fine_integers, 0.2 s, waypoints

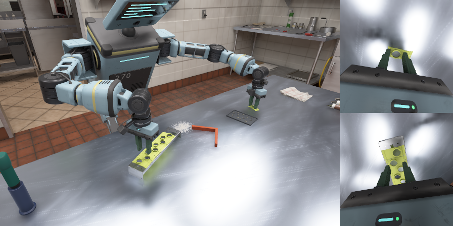R 591 -203 90, 0 0 -100, -91 -40 -1, 33. L 550 596 15, 0 0 -100, 97 -23 0, 33. Base. Camera 1144 -490 601, -70 52 -49, 60 80 0
59100,-20271,9017,-26275,17111,-25,3321,54955,59634,1545,-24618,-19502,36,3305,0,0,0

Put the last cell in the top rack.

56338,-22241,10620,-26248,17136,15,3321,54941,59629,1418,-24677,-19408,47,2276,0,-21,-1
